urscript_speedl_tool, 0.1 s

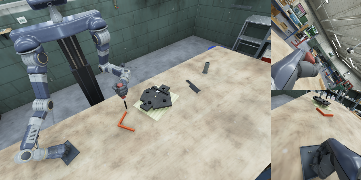R -574 831 359, -7 96 29, 96 -2 29, 0, tips 18 38 105, 19 51 107, 7 43 70, -10 40 62, -21 39 56. L -197 508 539, -69 -13 -71, -72 9 69, 0, tips 36 -63 102, 20 -35 72, 5 -34 71, -9 -31 65, -22 -30 63. Base. Camera 829, -8 68 73, 99 12 0

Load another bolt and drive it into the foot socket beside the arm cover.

speedl(in_tool([0.000, 0.000, 0.000, 0.00, 0.00, 0.00]), a=5) # right
rq_move(255) # right
set_thumb([0.000, 0.000, 0.000]) # right
set_index([0.000, 0.000, 0.000]) # right
set_middle([0.000, 0.001, -0.017]) # right
set_ring([0.001, -0.001, -0.025]) # right
set_little([0.000, 0.000, 0.000]) # right
speedl(in_tool([0.000, 0.000, 0.000, 0.00, 0.00, 0.00]), a=5) # left
rq_move(254) # left
set_thumb([0.000, 0.000, 0.000]) # left
set_index([0.000, 0.000, 0.000]) # left
set_middle([0.000, 0.000, 0.000]) # left
set_ring([0.000, 0.000, 0.000]) # left
set_little([0.000, 0.000, 0.000]) # left
set_base([0.000, 0.000, 0.00])
